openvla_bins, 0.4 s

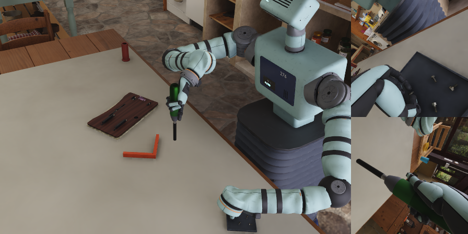R -43 -33 1198, -88 42 23, 16 72 -68, 0, tips 57 79 66, 17 29 70, 4 21 57. L 193 329 1243, 0 80 60, -15 59 -79, 5, tips 14 -27 90, 15 -52 91, 5 -36 62. Base. Camera 1003, 0 -80 -59

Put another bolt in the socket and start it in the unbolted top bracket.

128 128 128 128 128 128 0 128 128 128 128 128 128 128 128 128 128 130 129 128 128 128 15 128 128 128 128 128 128 128 128 128 128 128 128
